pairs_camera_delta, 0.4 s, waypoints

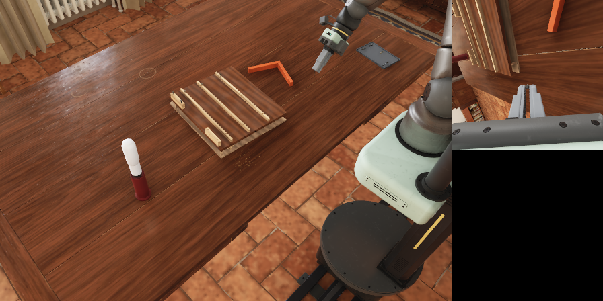R 312 -283 1312, -51 82 28, 61 12 78, 6. Base. Camera 963, 0 -63 -77

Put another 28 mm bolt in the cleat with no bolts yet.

position x=-103 y=+43 z=-46 rotation rx=+14.0 ry=-18.9 rz=-9.6 grip=-6 | base forward=+0 left=+0 turn_left=+0.0
